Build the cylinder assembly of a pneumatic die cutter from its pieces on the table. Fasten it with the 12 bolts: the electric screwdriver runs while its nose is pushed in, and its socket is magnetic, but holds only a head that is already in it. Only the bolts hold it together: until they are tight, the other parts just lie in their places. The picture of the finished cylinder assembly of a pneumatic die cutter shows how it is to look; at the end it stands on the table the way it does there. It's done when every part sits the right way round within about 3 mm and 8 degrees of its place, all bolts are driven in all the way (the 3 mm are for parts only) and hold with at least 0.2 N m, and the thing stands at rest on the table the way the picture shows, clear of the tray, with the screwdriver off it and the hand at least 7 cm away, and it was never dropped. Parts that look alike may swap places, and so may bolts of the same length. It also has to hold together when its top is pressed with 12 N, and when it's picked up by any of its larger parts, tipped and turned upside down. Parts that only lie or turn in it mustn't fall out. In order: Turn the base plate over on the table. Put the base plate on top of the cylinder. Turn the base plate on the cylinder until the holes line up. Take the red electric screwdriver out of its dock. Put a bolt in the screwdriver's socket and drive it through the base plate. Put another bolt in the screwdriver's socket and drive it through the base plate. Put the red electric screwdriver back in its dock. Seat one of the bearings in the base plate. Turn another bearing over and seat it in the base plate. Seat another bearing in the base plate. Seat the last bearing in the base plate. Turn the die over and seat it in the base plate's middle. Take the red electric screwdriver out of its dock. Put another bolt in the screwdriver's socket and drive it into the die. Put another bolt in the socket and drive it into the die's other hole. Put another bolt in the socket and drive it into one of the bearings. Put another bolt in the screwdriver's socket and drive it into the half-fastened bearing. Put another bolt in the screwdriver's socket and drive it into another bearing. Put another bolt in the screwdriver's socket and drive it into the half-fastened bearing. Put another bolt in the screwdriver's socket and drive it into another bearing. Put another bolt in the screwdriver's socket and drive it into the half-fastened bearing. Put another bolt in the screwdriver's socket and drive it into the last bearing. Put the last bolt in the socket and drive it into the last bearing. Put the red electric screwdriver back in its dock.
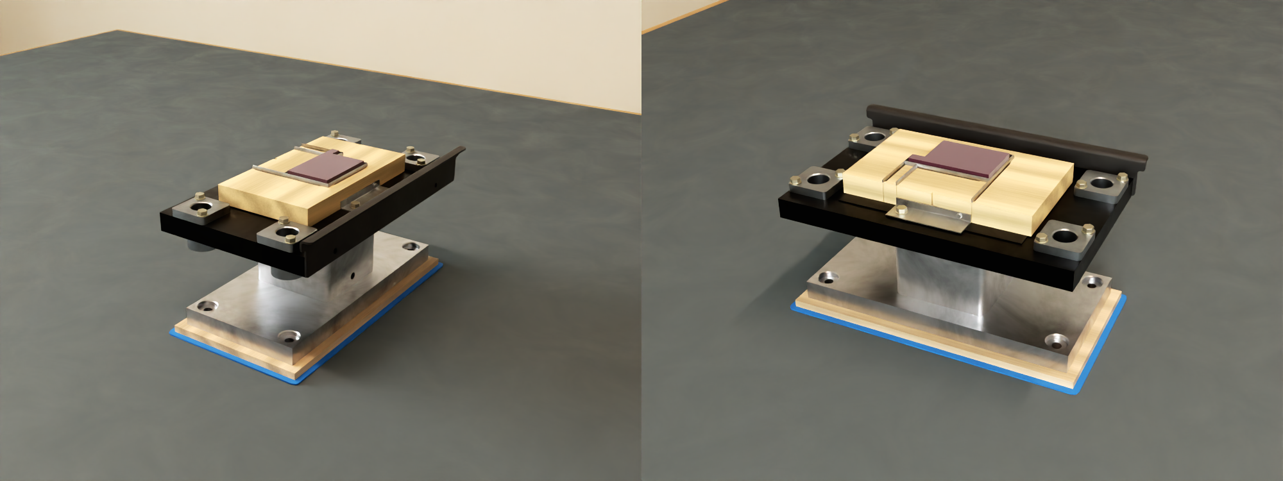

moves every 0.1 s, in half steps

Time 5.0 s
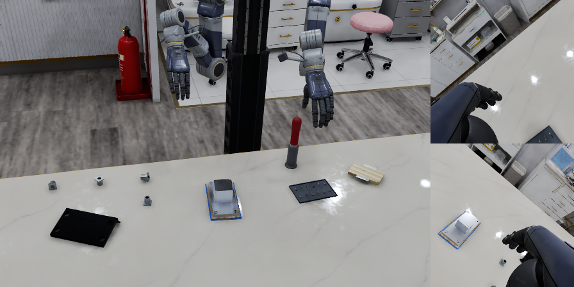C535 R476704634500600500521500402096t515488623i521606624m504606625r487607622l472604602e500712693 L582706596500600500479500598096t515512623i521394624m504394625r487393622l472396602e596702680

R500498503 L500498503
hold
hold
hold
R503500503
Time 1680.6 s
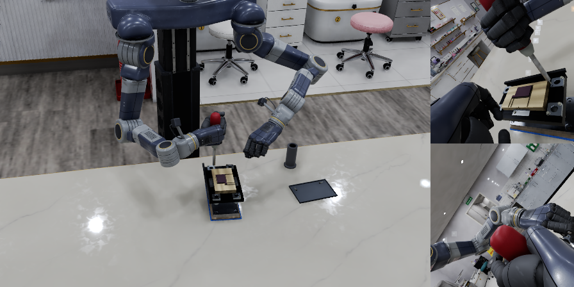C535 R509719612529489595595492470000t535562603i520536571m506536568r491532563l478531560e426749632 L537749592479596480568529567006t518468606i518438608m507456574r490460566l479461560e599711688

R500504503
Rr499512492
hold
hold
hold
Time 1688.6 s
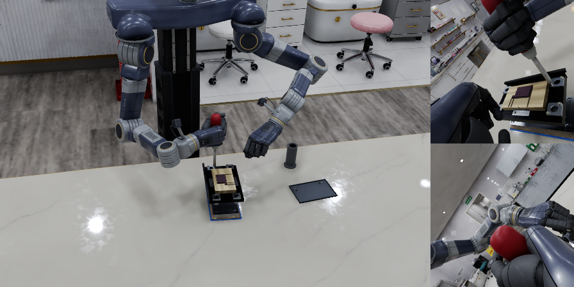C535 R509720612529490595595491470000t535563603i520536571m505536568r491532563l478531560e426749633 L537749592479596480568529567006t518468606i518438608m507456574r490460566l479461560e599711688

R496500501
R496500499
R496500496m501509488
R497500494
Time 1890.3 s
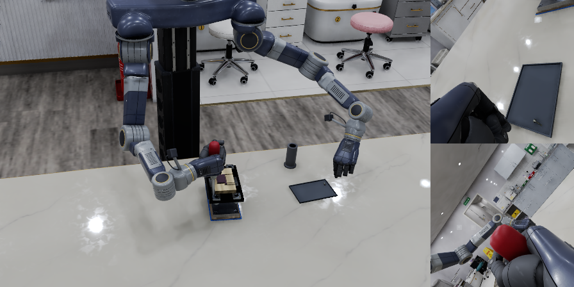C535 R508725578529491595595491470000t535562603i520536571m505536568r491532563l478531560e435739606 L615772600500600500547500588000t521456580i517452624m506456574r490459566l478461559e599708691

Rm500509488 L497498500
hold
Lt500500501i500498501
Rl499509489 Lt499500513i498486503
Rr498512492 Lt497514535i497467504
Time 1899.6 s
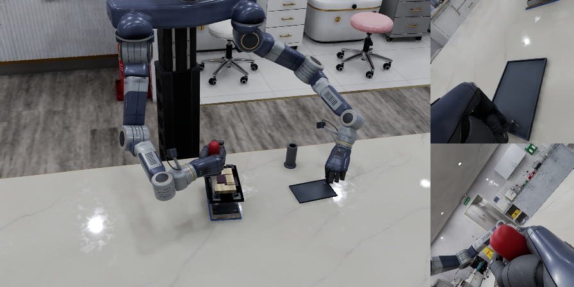C535 R508725578529492595595490471000t535562603i520536571m506536568r491532563l478531560e435740606 L610782603500600500547500588000t521456581i517452625m506456574r490459566l478461559e596714694

L494502500
L493500501
L493500501e503494506
L490500501
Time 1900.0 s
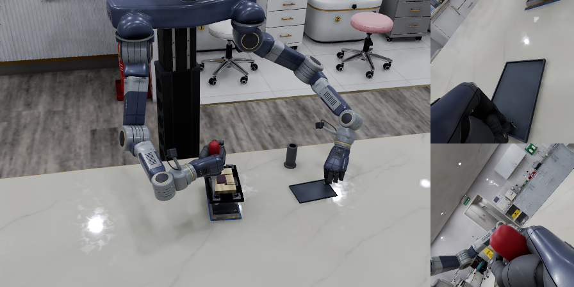C535 R508725578529492595595490471000t535562603i520536571m506536568r491532563l478531560e435740606 L609782604500600500547500588000t521456581i517452625m506456574r490459566l478461559e596713694

L489498500
L487498501
L487500501
L489500503
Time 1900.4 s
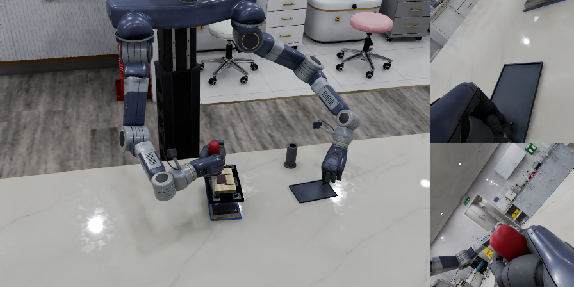C535 R508725578529492595595490471000t535562603i520536571m506536568r491532563l478531560e435740606 L607782604500600500547500588000t521456581i517452625m506456574r490459566l478461559e596713695

L490498501
Rl501509488 L489498500
L487498501
L487498501
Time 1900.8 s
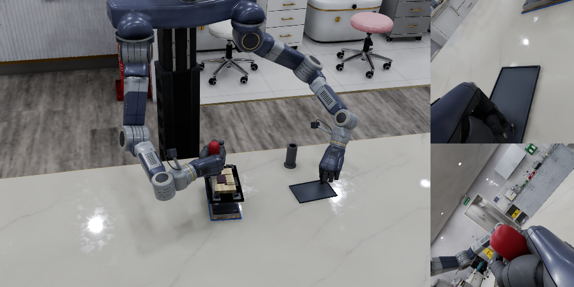C535 R508725578529492595595490471000t535562603i520536571m506536568r491532563l478531560e435740606 L605782604500600500547500588000t521456581i517452625m506456574r490459566l478461559e596714696

L490498501
L493492501
L497482500
L510472496
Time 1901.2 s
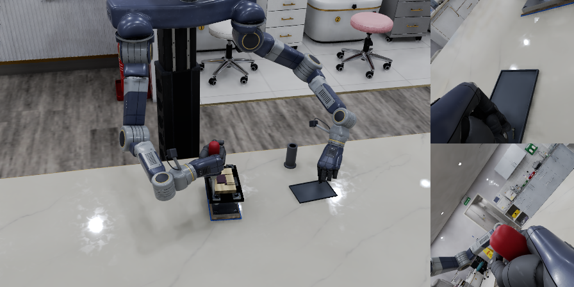C535 R508725578529492595595490471000t535562603i520536571m506536568r491532563l478531560e435740606 L603780604500600500547500588000t521456581i517452625m506456574r490459566l478461559e596713697

Ri503510485 L525466492
Rl500509489 L540466486
L548470483
L540478489e514480477
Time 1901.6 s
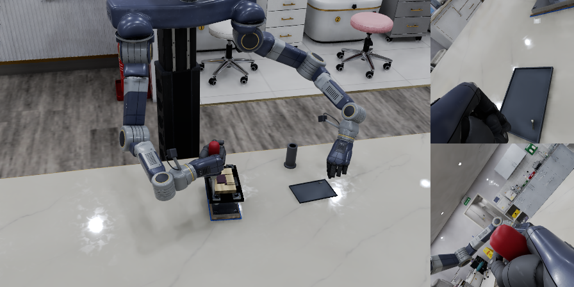C535 R508725578529492595595490471000t535562603i520536571m506536568r491532563l478531560e435740606 L612773602500600500547500588000t521456581i517452625m506456574r490459566l478461559e599710693

L525486494
Rm499509488 L511492497
hold
L500500500
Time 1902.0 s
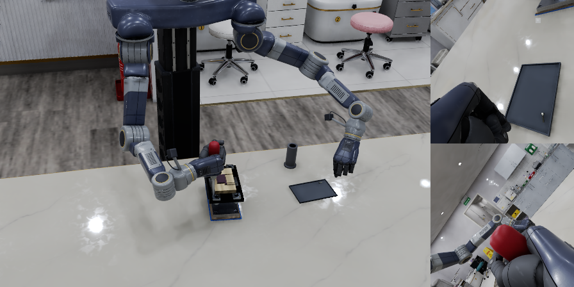C535 R508725578529492595595490471000t535562603i520536571m505536568r491532563l478531560e435740606 L615771601500600500547500588000t521456581i517452625m506456574r490459566l478461559e600708691

hold
hold
hold
L497498500t500500506i499493502
Lt498507526i497475504
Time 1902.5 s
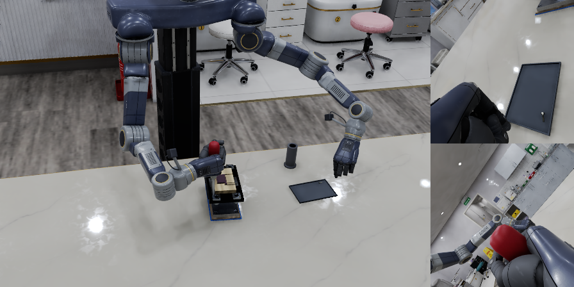C535 R508725578529492595595490471000t535562603i520536571m505536568r491532563l478531560e435740606 L615772601500600500547500588000t521456584i516448626m506456574r490459566l478461559e600708691

Lt496530542i498456502l501500500
Lt495548535i499453497
Lt496549516i501467495l501500500
Ri502509484 Lt498529502
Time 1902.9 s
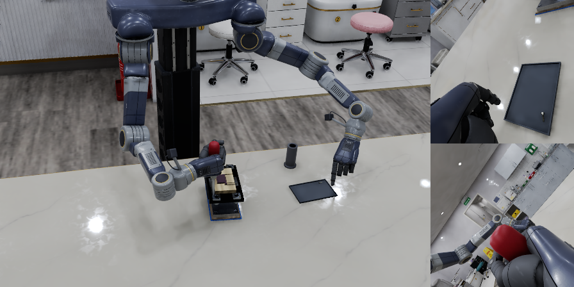C535 R508725578529492595595490471000t535562603i520536571m505536568r491532563l478531560e435740606 L615772601500600500547500588063t515505625i515397625m506456574r490459566l478461559e600708691

Rm500509488l499509489 Lt499513498
hold
hold
hold
Rr498512492l500509489
hold
hold
hold
hold
hold
hold
hold
hold
hold
Rr499511491
hold
Rl501509489
hold
hold
hold
hold
hold
hold
hold
hold
Rl500509489
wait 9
Lt500493502i499506502
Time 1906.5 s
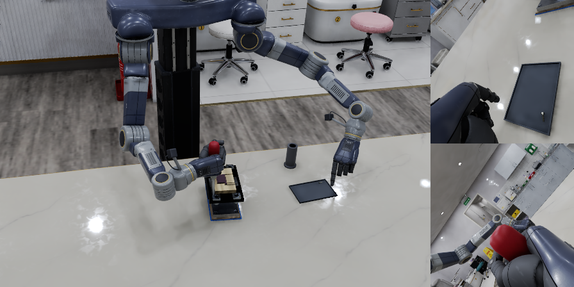C535 R508725578529492595595490471000t535562603i520536571m505536568r491532563l478531560e435740606 L615772601500600500547500588072t515512623i515395624m506456574r490459566l479461559e600708691

Lt502470499i499519504
Lt505450481i500540504
Rl499509489 Lt505454459i502548499
Lt504474461i503536496l499500500
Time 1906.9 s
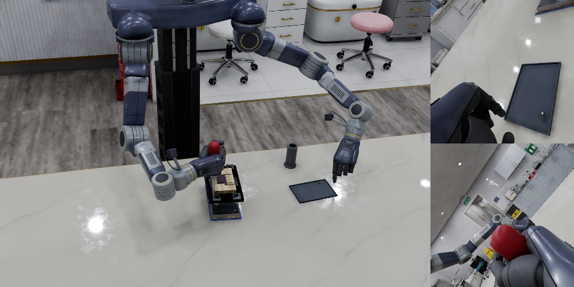C535 R508725578529492595595490471000t535562603i520536571m505536568r491532563l478531560e435740606 L615772601500600500547500588003t519462607i515433628m506456574r490459566l479461559e600708691

Lt501493476i502516497
Lt501500490i501504499
Li500504499
Rl500509489 Lt500500497
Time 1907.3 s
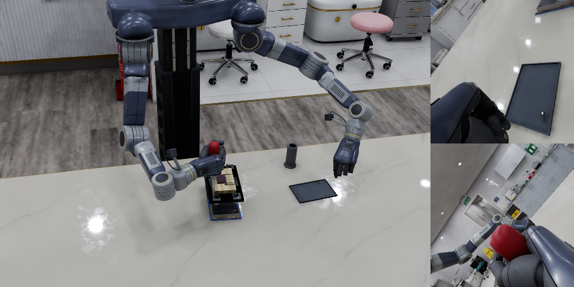C535 R508725578529492595595490471000t535562603i520536571m505536568r491532563l478531560e435740606 L615772601500600500547500588000t521456581i517450625m506456574r490459566l478461559e600708691

hold
Ri503510485 Li500500501
hold
L493500501
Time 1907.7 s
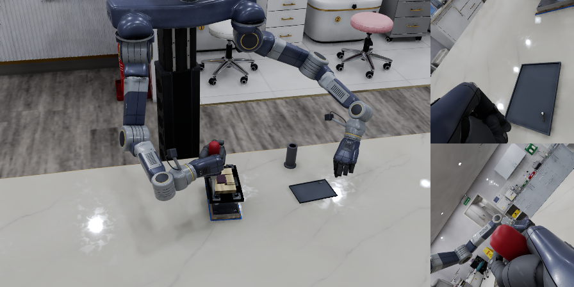C535 R508725578529492595595490471000t535562603i520536571m505536568r491532563l478531560e435740606 L615772601500600500547500588000t521456580i517452624m506456574r490459566l478461559e600708691

L486502506
L472508514
L459514521
L452518525
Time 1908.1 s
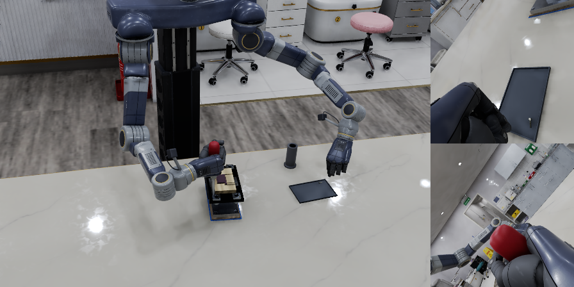C535 R508725578529492595595490471000t535562603i520536571m505536568r491532563l478531560e435740606 L609774605500600500547500588000t521456580i517453624m506456574r490459566l478461559e598710696

L453522527e483512537
L460526523
Rl501509488 L473524513
L484520504
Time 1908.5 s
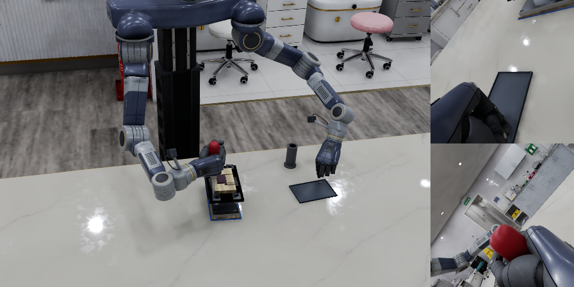C535 R508725578529492595595490471000t535562603i520536571m505536568r491532563l478531560e435740606 L602779609500600500547500588000t521456580i517453624m506456574r490459566l478461559e595713702

R499514499 L493512501
L497506500
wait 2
Ri502510484 L497500500
Rr498512492
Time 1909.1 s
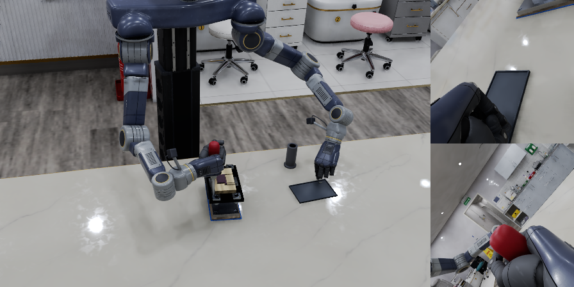C535 R508725578529492595595490471000t535562603i520536571m506536568r491532563l479531560e435740605 L601781609500600500547500588000t521456580i517453624m506456574r490459566l478461559e594714702

R499512499l500509489
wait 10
Rr499511491
hold
Rl499509489
hold
L500500497
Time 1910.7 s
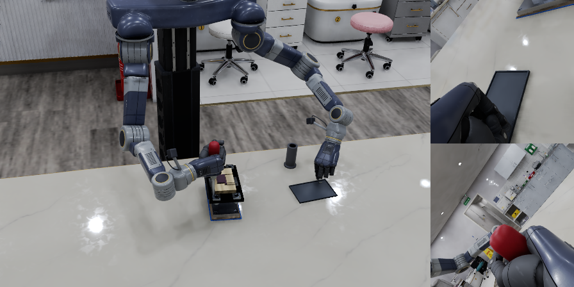C535 R508725578529492595595490471000t535562603i520536571m505536568r491532563l478531560e435740605 L601781609500600500547500588000t521456580i517453624m506456574r490459566l478461559e594714702

L499502496
Rl500509489 L497502494
L499502496
L499504496
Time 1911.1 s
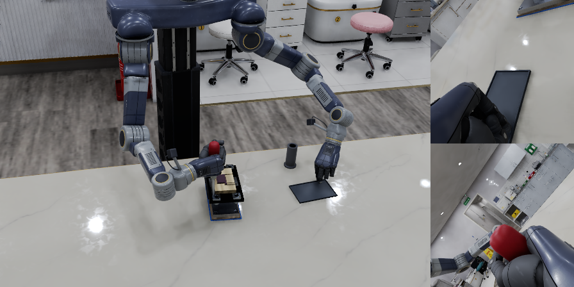C535 R508725578529492595595490471000t535562603i520536571m506536568r491532563l478531560e435740606 L602781608500600500547500588000t521456580i517453624m506456574r490459566l478461559e594714701

hold
L500502497
L501500496
L500500494
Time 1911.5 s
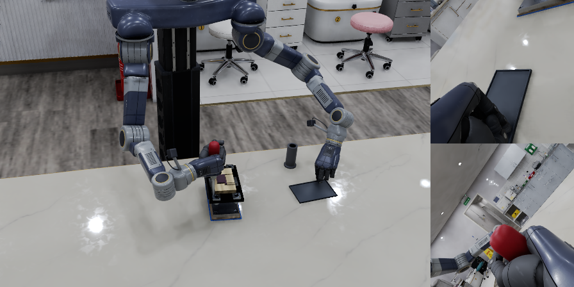C535 R508725578529492595595490471000t535562603i520536571m505536568r491532563l478531560e435740606 L602782607500600500547500588000t521456580i517453624m506456574r490459566l478461559e594715700

L503500494
L504500493
L506498492
L507498493
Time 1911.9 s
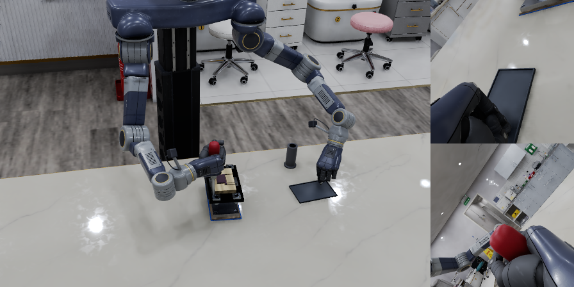C535 R508725578529492595595490471000t535562603i520536571m506536568r491532563l478531560e435740606 L603782606500600500547500588000t521456580i517453624m506456574r490459566l478461559e594714698

L506498494
Rl501509488 L504498493
Rr498511492 L504500493
L506500492
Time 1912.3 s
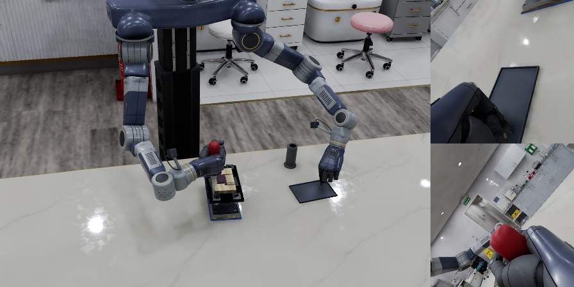C535 R508725578529492595595490471000t535562603i520536571m505536568r491532563l478531560e435740606 L605782604500600500547500588000t521456580i517453624m506456574r490459566l478461559e595714697

L504500490
Ri503510485 L503500492
L503496494
L503490494
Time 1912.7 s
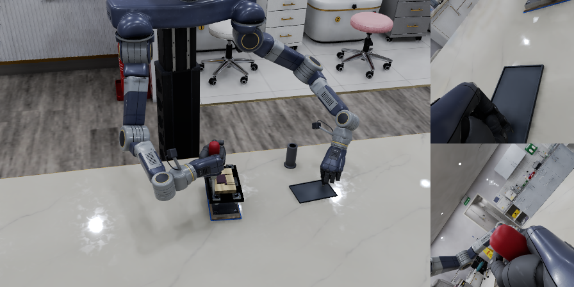C535 R508725578529491595595490471000t535562603i520536571m506536568r491532563l478531560e435740606 L606782603500600500547500588000t521456580i517453624m506456574r490459566l478461559e596714695

L506482494e510486496
Rl500509489 L511474494
L523466494
L533462496
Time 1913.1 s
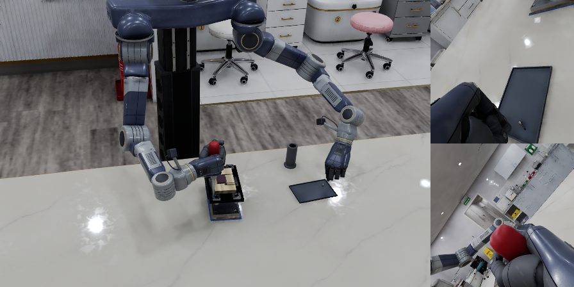C535 R508725578529492595595490471000t535562603i520536571m505536568r491532563l478531560e435740606 L610776601500600500547500588000t521456580i517453624m506456574r490459566l478461559e598711693

L534466497
Rr499511491 L528478497
L517486497
L506494497
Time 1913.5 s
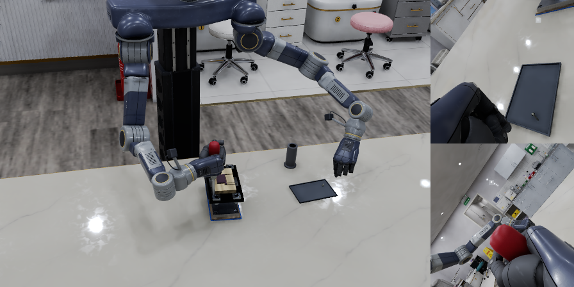C535 R508725578529492595595490471000t535562603i520536571m506536568r491532563l478531560e435740606 L615771601500600500547500588000t521456580i517453624m506456574r490459566l478461559e600708691

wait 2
Ri502510485
hold
Lt500500502i499496501
Lt500502517i498482504
Lt497518538i497463504
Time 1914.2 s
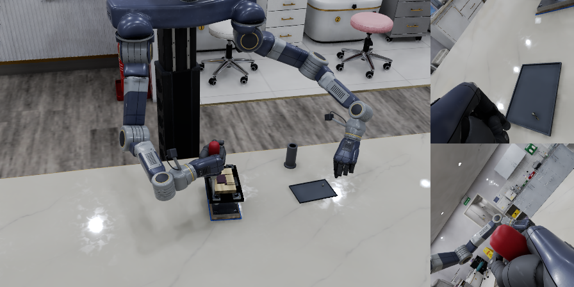C535 R508725578529492595595490471000t535562603i520536571m505536568r491532563l478531560e435740606 L615771601500600500547500588000t521456591i516444627m506456574r490459566l478461559e600708691

Lt495546540i498452500l501500500
Lt495550525i499457496
Lt497538506l501500500
Lt499518498
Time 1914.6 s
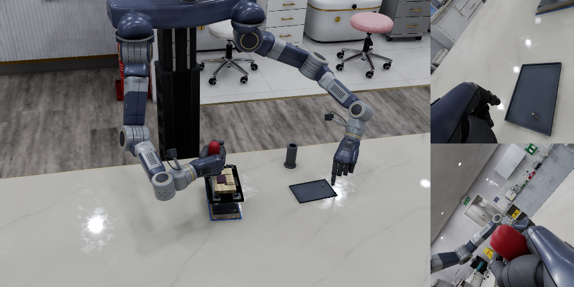C535 R508725578529492595595490471000t535562603i520536571m505536568r491532563l478531560e435740606 L615771601500600500547500588066t515508624i515398625m506456574r490459566l478461559e600708691

Rl499509489 Li501495498
hold
hold
hold
Rl500509489
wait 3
Rm499509488
Rr498512492
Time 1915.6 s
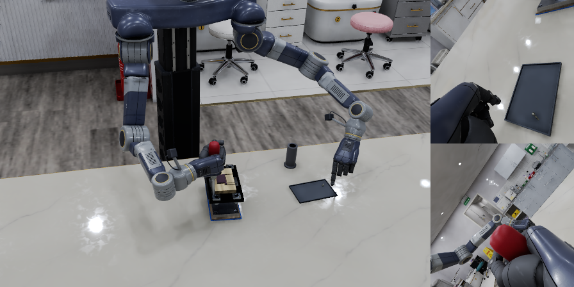C535 R508725578529492595595490471000t535562603i520536571m505536568r491532563l478531560e435740606 L615771601500600500547500588070t515512623i516399625m506456574r490459566l479461559e600708691

hold
hold
hold
hold
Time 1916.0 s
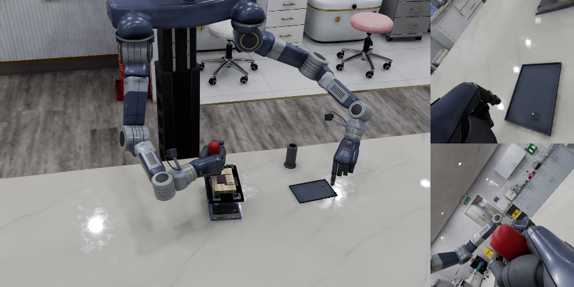C535 R508725578529492595595490471000t535562603i520536571m505536568r491533563l478531560e435740606 L615771601500600500547500588070t515512623i516399625m506456574r490459566l479461559e600708691

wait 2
Rl501509489
Ri503509484r499511491
hold
Rm500509488
hold
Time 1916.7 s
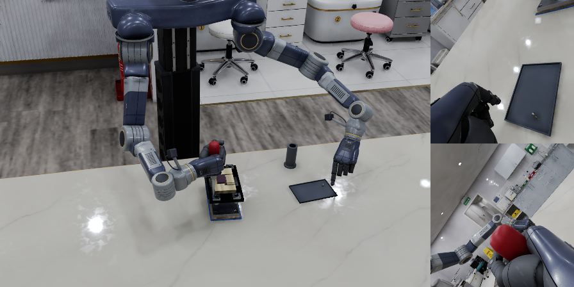C535 R508725578529492595595490471000t535562603i520536571m505536568r491532563l478531560e435740606 L615771601500600500547500588070t515512623i516399625m506456574r490459566l479461559e600708691

hold
hold
hold
hold
Ri502510484
Rl500508489
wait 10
Lt500492501i499502500
L499500501500494500500t500485501i499511500
L496500501500486500500t500484498
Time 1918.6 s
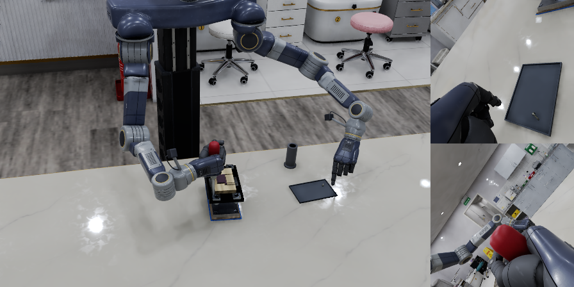C535 R508725578529492595595490471000t535562603i520536571m505536568r491532563l478531560e435740606 L615771601500600500546500589059t515504624i515404627m506456574r490459566l479461559e600708692

L493502504499472499500t500486491i500506498e494500531
L490504504497458500500t501486484i501508488
L489504506497446500500t500490486i501511482
L486506506497440500500t501489491i501510485
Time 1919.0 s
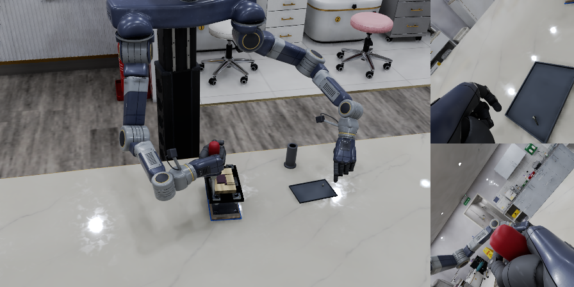C535 R508725578529492595595490471000t535562603i520536571m505536568r491532563l478531560e435740606 L614773602500600499518501598033t516485610i516419615m506456574r490459566l479461559e597709700

L484504504497440500500t501490497i501509493
L483504503497440500500t501488499i501510499
L483504503497438500500t501491499i502512499
L483504503497438500500i502512500
